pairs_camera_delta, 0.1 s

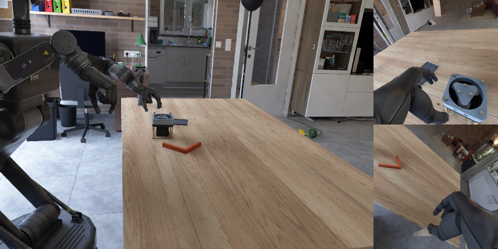R -258 -47 953, -5 95 30, 99 -1 17, 11, tips 15 29 125, 15 66 125, 6 43 74, -10 40 66, -22 39 60. L -174 -87 1562, 30 95 3, -64 22 -74, 77, tips 15 -1 124, 23 -92 125, 6 -93 125, -10 -40 66, -21 -39 59. Base. Camera 536, 5 -95 -31

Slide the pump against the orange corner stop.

R: position x=+0 y=+0 z=+0 grip=+1 index index_x=+0 index_y=+0 index_z=+0 middle middle_x=+0 middle_y=+0 middle_z=+0 ring ring_x=+0 ring_y=+0 ring_z=+0 little little_x=+1 little_y=+0 little_z=+0 | L: position x=+0 y=+25 z=+1 rotation rx=-0.5 ry=-1.3 rz=+0.8 grip=+1 thumb thumb_x=+0 thumb_y=+0 thumb_z=+0 middle middle_x=+0 middle_y=+0 middle_z=+0 ring ring_x=+0 ring_y=+0 ring_z=+0 little little_x=+0 little_y=-1 little_z=+0 | base forward=+0 left=+0 turn_left=+0.0
